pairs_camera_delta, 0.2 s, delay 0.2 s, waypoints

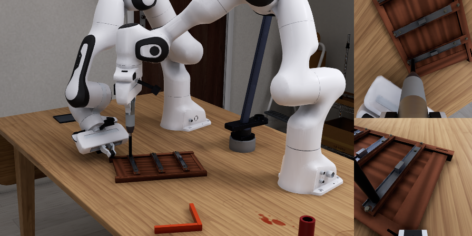R -235 125 2010, 53 71 -46, -77 19 -61, 0. L -162 -38 1950, 0 95 31, -19 30 -94, 32. Camera 774, 2 -95 -31

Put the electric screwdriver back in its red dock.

R: position x=+0 y=+1 z=+0 | L: position x=+0 y=+0 z=+0 grip=-32
